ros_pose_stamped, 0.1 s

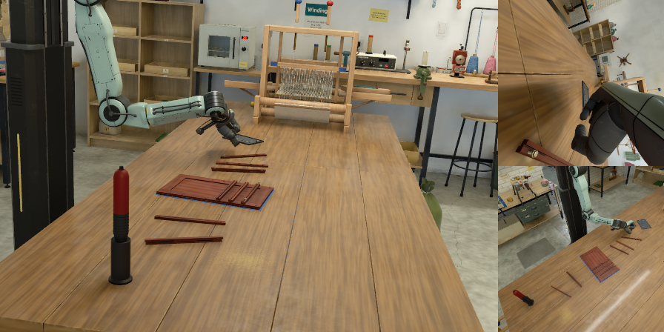R 516 300 38, 46 41 -78, -53 84 13, 3, tips 22 40 128, 24 73 130, 8 52 89, -13 49 80. Base. Camera 1140 -1740 566, -26 93 -28, 96 29 7
pose: {position: {x: 0.5156, y: 0.2999, z: 0.0384}, orientation: {x: -0.244, y: 0.912, z: 0.148, w: 0.294}}
gripper: {position: 0.0029}
thumb: {thumb_x: 0.0224, thumb_y: 0.0404, thumb_z: 0.1284}
index: {index_x: 0.0242, index_y: 0.0725, index_z: 0.1301}
middle: {middle_x: 0.0082, middle_y: 0.0523, middle_z: 0.0893}
ring: {ring_x: -0.0134, ring_y: 0.0487, ring_z: 0.0801}
base: {forward: 0.0000, left: 0.0000, turn_left: 0.000}

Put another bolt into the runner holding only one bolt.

pose: {position: {x: 0.5148, y: 0.3509, z: 0.0365}, orientation: {x: -0.220, y: 0.949, z: 0.116, w: 0.194}}
gripper: {position: 0.0052}
thumb: {thumb_x: 0.0225, thumb_y: 0.0391, thumb_z: 0.1284}
index: {index_x: 0.0232, index_y: 0.0741, index_z: 0.1301}
middle: {middle_x: 0.0082, middle_y: 0.0523, middle_z: 0.0894}
ring: {ring_x: -0.0133, ring_y: 0.0489, ring_z: 0.0795}
base: {forward: 0.0002, left: 0.0000, turn_left: 0.000}
